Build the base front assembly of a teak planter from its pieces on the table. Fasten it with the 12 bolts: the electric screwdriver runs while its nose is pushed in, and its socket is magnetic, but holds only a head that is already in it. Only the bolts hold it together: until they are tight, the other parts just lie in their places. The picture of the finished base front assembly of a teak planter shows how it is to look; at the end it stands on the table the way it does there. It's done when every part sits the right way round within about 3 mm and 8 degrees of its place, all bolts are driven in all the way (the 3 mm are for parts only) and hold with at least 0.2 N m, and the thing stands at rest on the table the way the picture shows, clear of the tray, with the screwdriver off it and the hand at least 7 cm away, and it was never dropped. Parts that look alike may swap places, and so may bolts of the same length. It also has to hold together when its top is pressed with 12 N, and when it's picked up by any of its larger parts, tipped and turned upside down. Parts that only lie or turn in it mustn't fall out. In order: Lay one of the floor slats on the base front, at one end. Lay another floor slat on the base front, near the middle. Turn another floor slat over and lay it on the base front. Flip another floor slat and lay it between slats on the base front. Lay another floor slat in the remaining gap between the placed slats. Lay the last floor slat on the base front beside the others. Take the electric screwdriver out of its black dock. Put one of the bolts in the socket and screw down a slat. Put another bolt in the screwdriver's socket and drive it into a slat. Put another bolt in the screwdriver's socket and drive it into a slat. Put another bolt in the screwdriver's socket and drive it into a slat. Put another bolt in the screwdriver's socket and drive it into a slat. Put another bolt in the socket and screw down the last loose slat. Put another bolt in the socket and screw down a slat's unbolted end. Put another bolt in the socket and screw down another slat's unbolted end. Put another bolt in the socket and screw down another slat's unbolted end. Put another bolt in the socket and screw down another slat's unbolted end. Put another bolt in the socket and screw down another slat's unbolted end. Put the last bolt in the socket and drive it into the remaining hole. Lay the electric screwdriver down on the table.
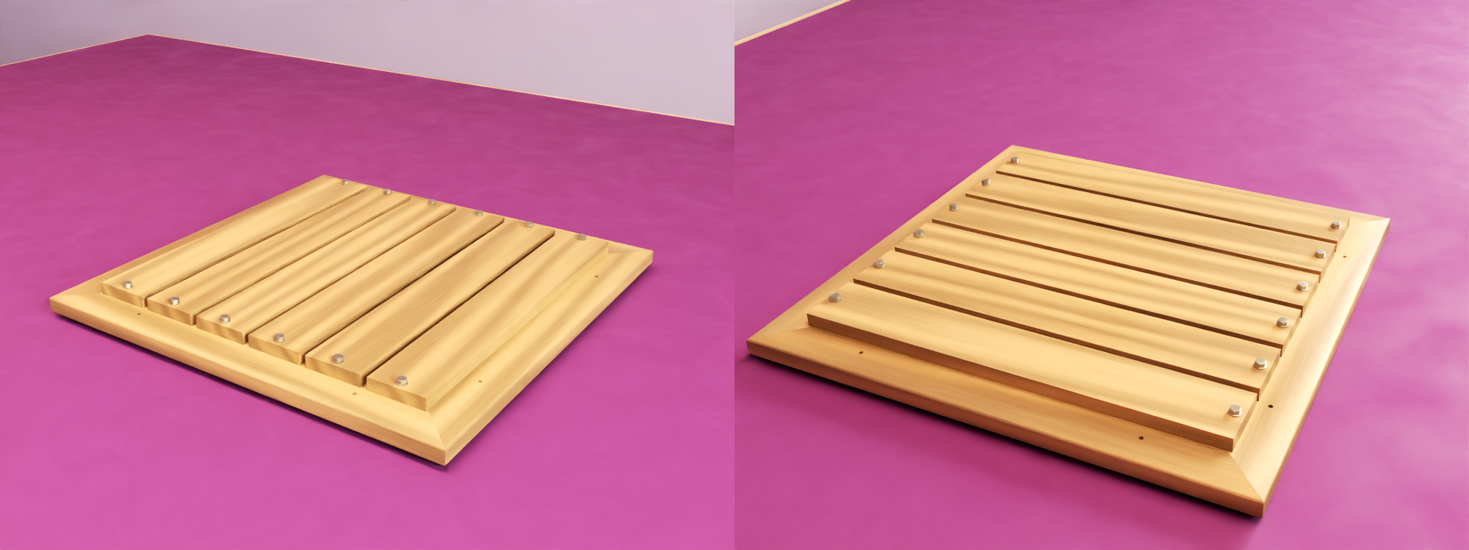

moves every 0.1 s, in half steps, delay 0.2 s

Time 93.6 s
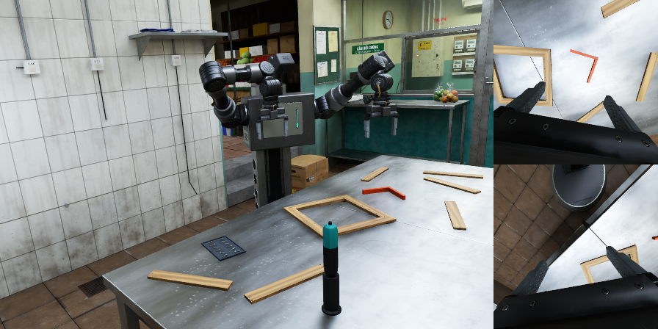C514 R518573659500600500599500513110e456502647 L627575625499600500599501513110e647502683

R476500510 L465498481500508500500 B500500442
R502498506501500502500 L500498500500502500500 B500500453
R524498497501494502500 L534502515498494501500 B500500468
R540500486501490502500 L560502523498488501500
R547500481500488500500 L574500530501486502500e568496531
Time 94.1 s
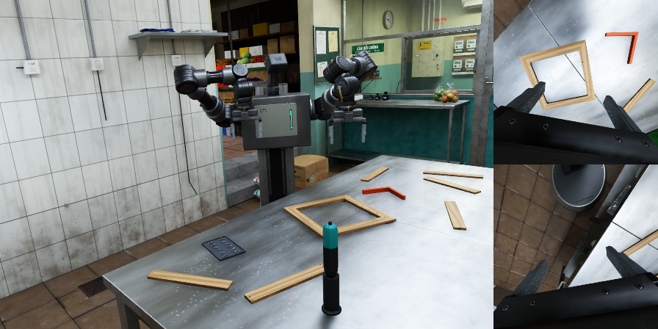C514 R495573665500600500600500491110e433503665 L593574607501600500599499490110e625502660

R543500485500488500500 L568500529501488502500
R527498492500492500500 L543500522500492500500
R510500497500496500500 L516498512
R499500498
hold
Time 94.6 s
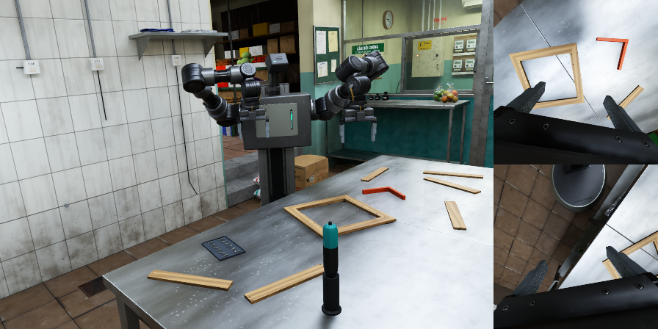C514 R503573662500600500600500498110e441502662 L606575613500600500600500498110e637502665

hold
hold
hold
hold
hold
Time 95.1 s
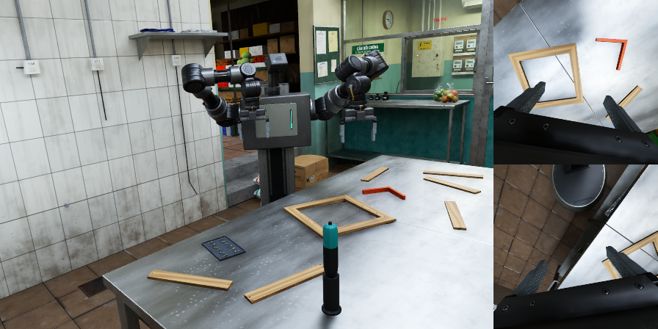C514 R503573662500600500600500498110e441502662 L606575613500600500600500498110e637502665

hold
hold
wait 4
L502500499500502500500
L508504500498508501500
L516510499496518499497e515492514
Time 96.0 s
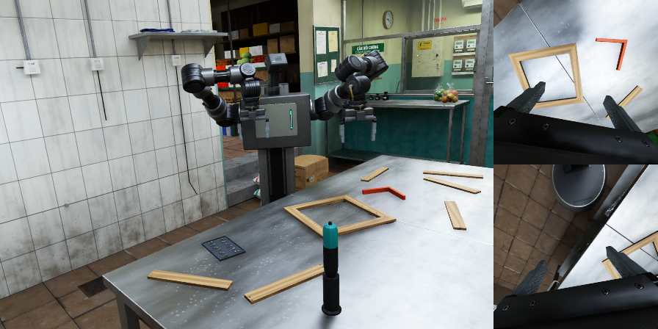C514 R503573662500600500600500498110e441502662 L606575613500600500600500498110e637502665

L529516497491528499500e520486525
L538522495489540499494
L546528494487550500500
L552530492485556500496e557514528
L556532491483560499500
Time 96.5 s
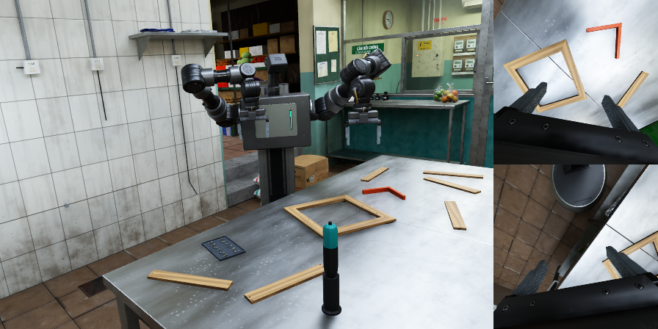C514 R503573662500600500600500498110e441503662 L613579612500600493595498470104e644502670

L554532492482562497497
L553534494484560495500e562542525
L555534494484560495497
L556534493483560493500e563554529
L556534491482560491497
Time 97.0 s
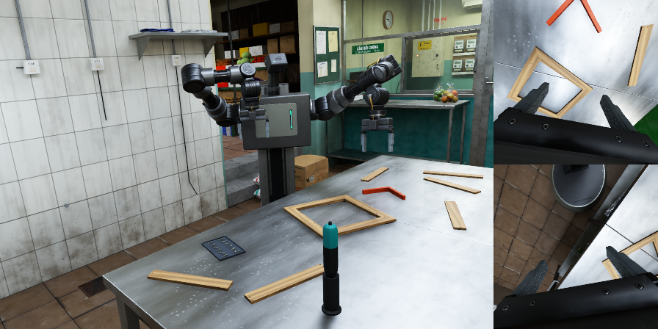C514 R503573662500600500600500498110e441502662 L627588610495598480566488426094e660510678

L556534493480560489500e556558531
L556532491479560488496e554560533
L556534493479558486500
L556534493478558484497
L555534494478558484500e541552540
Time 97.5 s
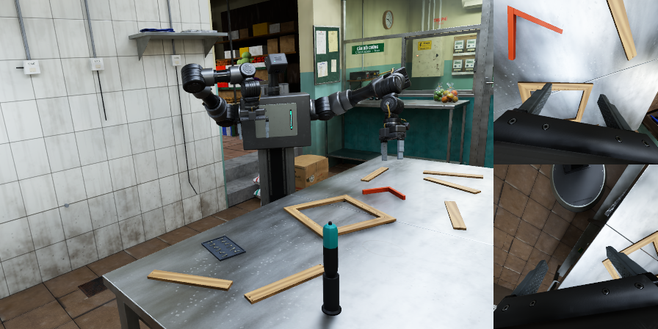C514 R503573662500600500600500498110e441502662 L640596608491595469523472407087e671521684

L555532494478556482497
L556532493477554480500
L555532494477554480496
L555532494476554478500e526544538
L555532494476554476497
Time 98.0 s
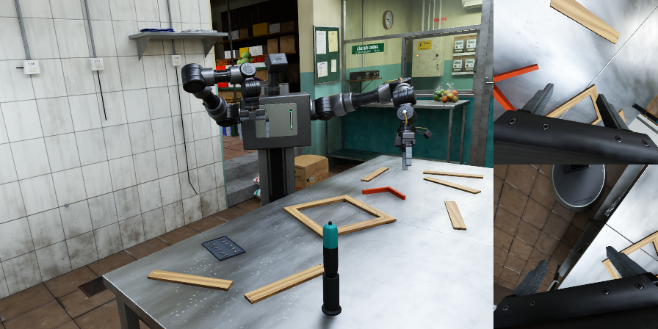C514 R503573662500600500600500498110e441502662 L656605606486588455466453418077e682535695

L556532493475552474500
L557532495475552472497
L555532496473552473500
L555530494472550471497
L555532494474548468500
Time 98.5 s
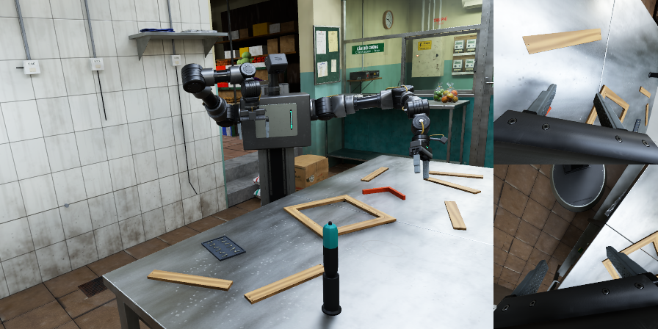C514 R503573662500600500600500498110e441502662 L670614604481581445425452455071e687544704

L555530494474548468496e507532517
L555530494471546467500
L555530494471544467497
L553528494471544467500
L551528495474542468500
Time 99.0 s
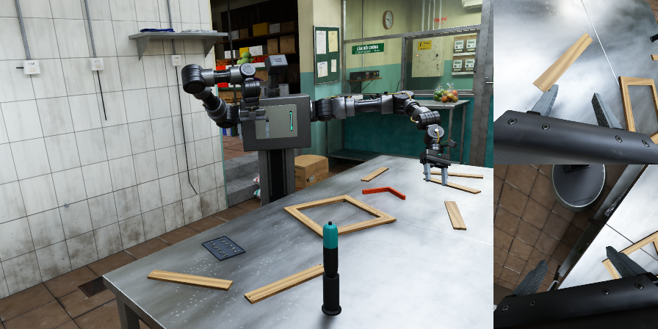C514 R503573662500600500600500498110e441503663 L685622602478572434404472502061e689551707

L544526495477536472500
L536522495480528477497
L524514497486520483500
L514508498491512490500
L506502500496506495500
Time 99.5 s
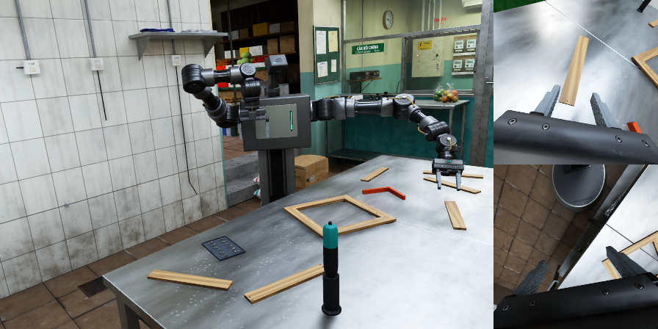C514 R503573662500600500600500498110e441503663 L695628601473565429406497533058e688555705

hold
hold
hold
hold
hold
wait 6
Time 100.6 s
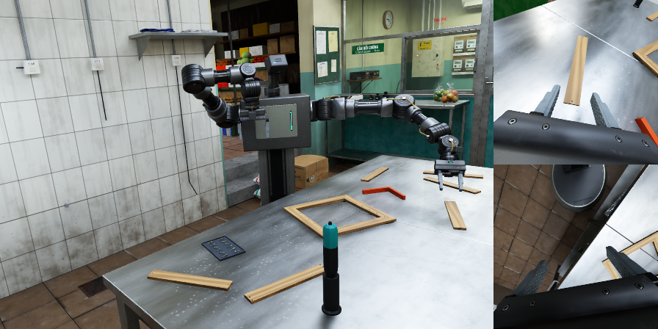C514 R503573662500600500600500498110e441503663 L696628601472565429407500536058e688556704

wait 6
L499502498500500500497
L495512489498500501500
L492524480498500501490
L489538472498500501496e489532470
Re499494504 L489544470
L491540478e488532474
Re501492496 L493526485
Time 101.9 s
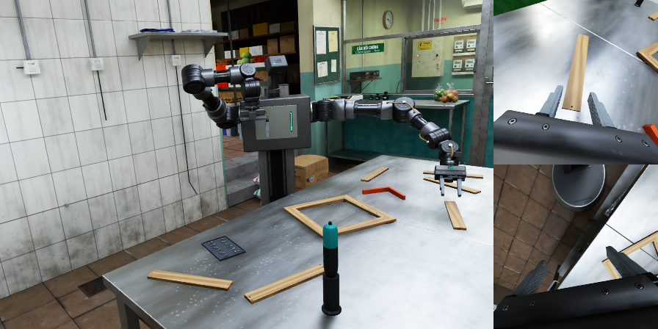C514 R503574662500600500600500498110e441503664 L694636596472564428407499536051e685561698

L497526499e496522495
Re501494496 L497512497
hold
L499498498500498500503
L501502502500498500503
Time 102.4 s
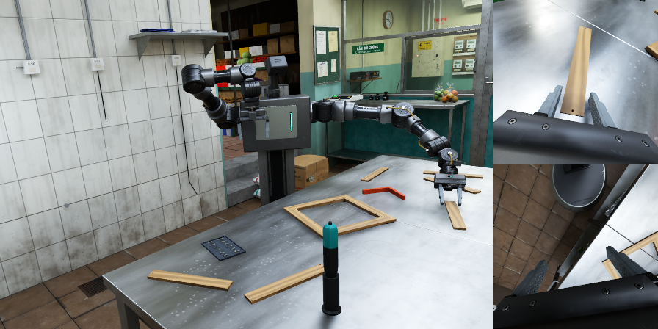C514 R503573662500600500600500498110e441502663 L693640594472563428407500536051e683564695

L501500502500500500497
hold
L500500500
hold
hold
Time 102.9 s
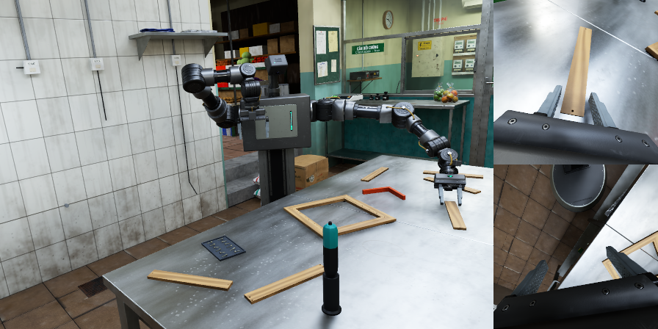C514 R503573662500600500600500498110e441502663 L693641594472564428407500536050e684564695

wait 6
L500498500500500500460
L500498500500500500460
L500500500500500500460
L500500500500500500490
L500500500500500500490
L500500500500500500490
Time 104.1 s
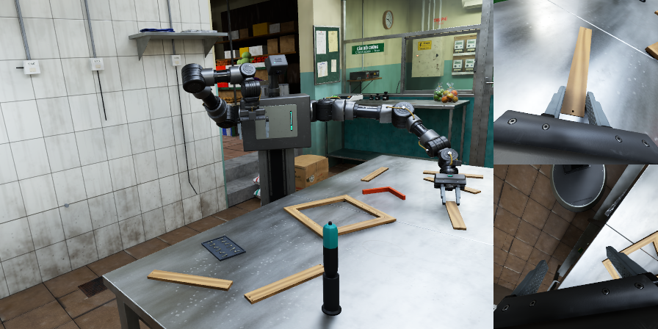C514 R503573662500600500600500498110e441502663 L693641594472564428407500536038e683564695

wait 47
R500496500 L500496500
R500484500e500484500 L500484500
R500468500e499466498 L500468500
R498454501e499452498 L498450501
R499446503e499446498 L498444501
R498438501e499436498 L500436500e502444506
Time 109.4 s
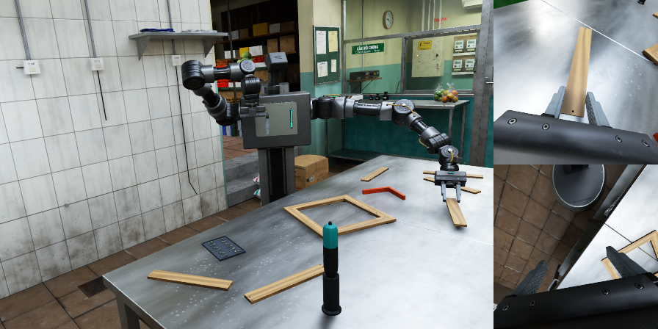C514 R503567662500600500600500498110e441496663 L693635594472564428407499536038e683558695

R500432500e501430497 L500432500e501438504
R500432500e500428494 L501432502e501432502
R501436502e501428489 L498434501e498434501
R498442501e500430485 L498440501e498442501
R498452501e499438484 L498450501e498452501
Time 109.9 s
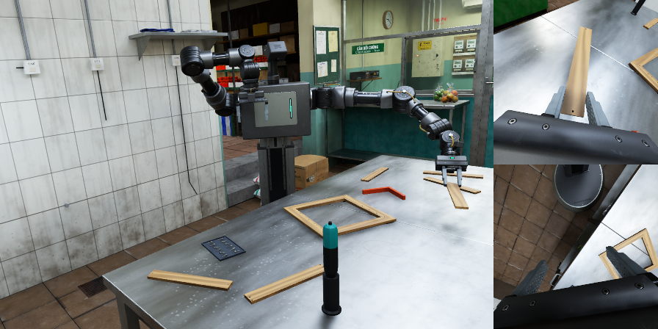C514 R503551662500600500600500498110e441481665 L693618594472564428407499536038e684542695

R500466500e499450482 L500464500
R500480500e499466482 L500480500
Le499498503
hold
hold
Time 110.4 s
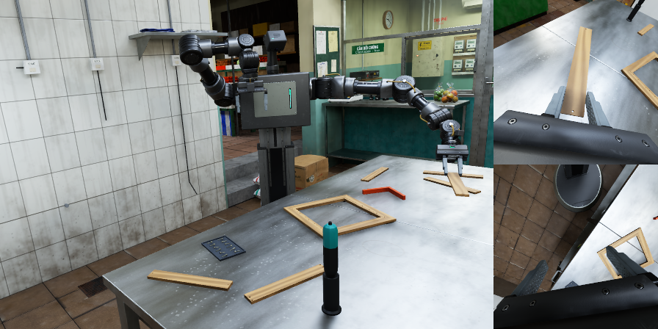C514 R503543662500600500600500498110e441472663 L693610594472564428407499536038e683533695

hold
hold
hold
hold
R500500500
hold
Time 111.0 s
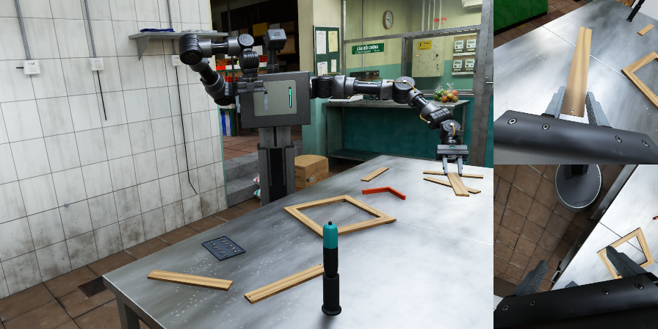C514 R503543662500600500600500498110e441472663 L693610594472564428407500536038e684534695

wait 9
L494500502
L480502504498504501500
L459504510498510501500
L432506517500516500500
L413508523500520500500
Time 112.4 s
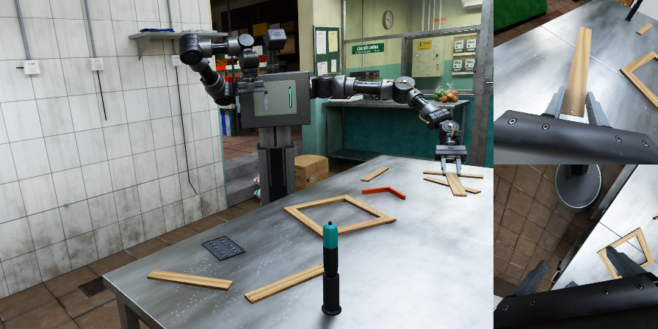C514 R503543662500600500600500498110e441472663 L689611595470563429408500538038e684534696

L399510525500524500500
L394510524500526500500
L394512524500526500500
L396512528501526502500
L398512527501524502500e495496489
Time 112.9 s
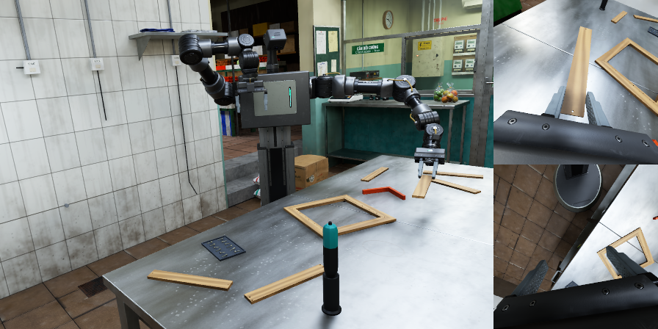C514 R503543662500600500600500498110e441472663 L664614601457564436417500556038e685533699

L395512526500524500500
L393512527500526500500
L398516529500524500500
L398512527501524502500
L398514527501524502500
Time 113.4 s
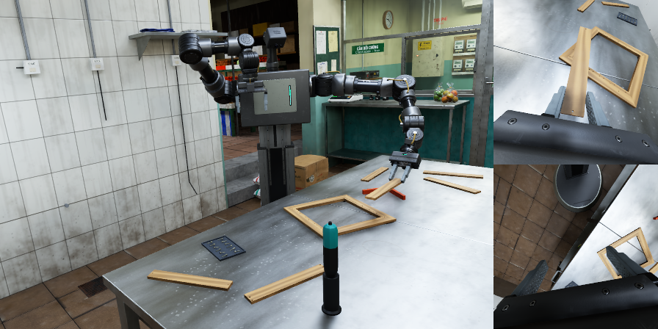C514 R503543662500600500600500498110e441471662 L638618608444564447431500573038e684533695

L396512530500526500500
L396512530500526500500
L398512527500524500500
L399512527501524502500
L402512528499524503500
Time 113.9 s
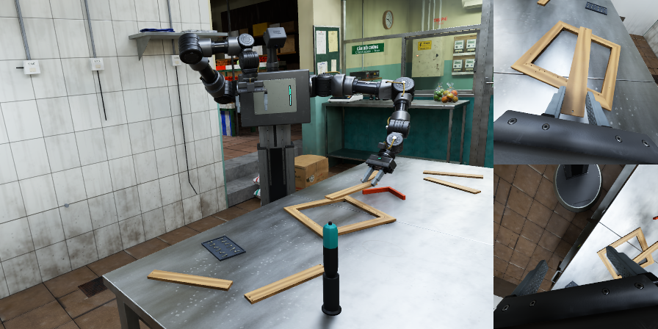C514 R503543662500600500600500498110e441471662 L614621615435564460447500585038e680535689

L410516526500522500500
L431524521500516500500
L452530515500512500500
L478534509
L492530502
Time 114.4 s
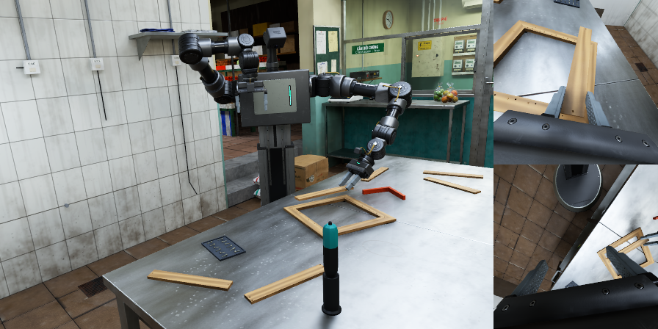C514 R503543662500600500600500498110e441471662 L591627621428564473464499593038e672540678

L500516500
hold
hold
hold
L500500500
hold
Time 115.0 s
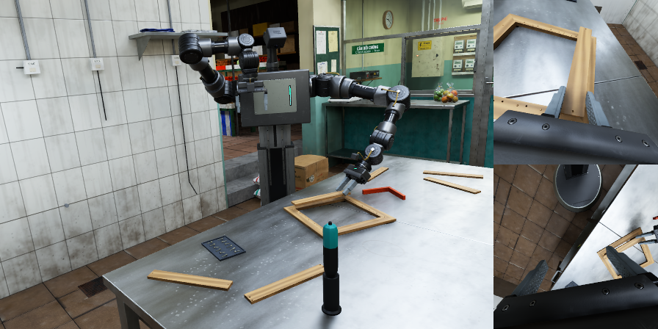C514 R503543662500600500600500498110e441471662 L590631621428564473465500594038e670543677

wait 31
L501502502
L501512502498500501500
L501520504
L501520502498502501500
L500516500
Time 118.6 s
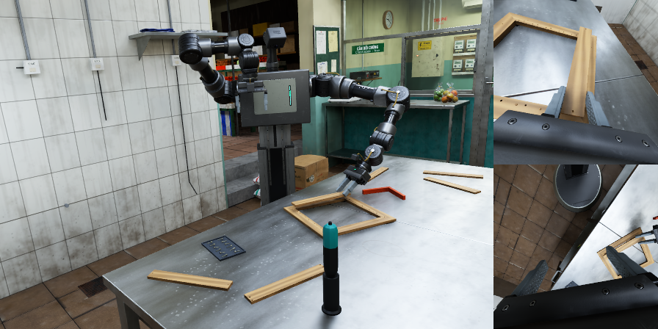C514 R503543662500600500600500498110e441471662 L590633622428564473465500594038e670544677

L500512500
L500510500
hold
hold
hold
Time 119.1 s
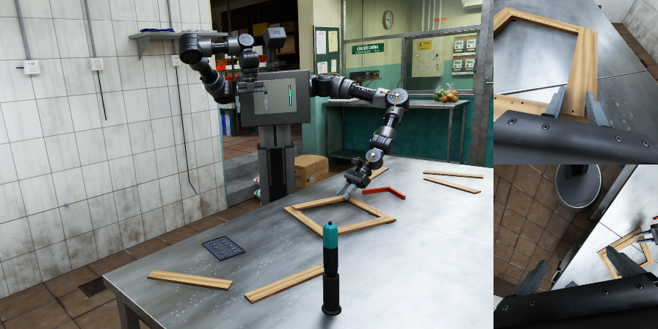C514 R503543662500600500600500498110e441471662 L590636621428564473465500594038e669546676

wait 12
L499500503
L499500503500498500500
L499500503
hold
hold
L500500500
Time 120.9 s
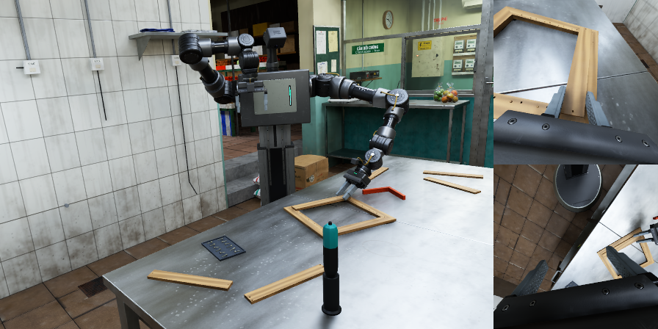C514 R503543662500600500600500498110e441471662 L590636622428564472465501594038e669546676

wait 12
L500502500
hold
L500502500
L500502500
hold
L499500503500500500515
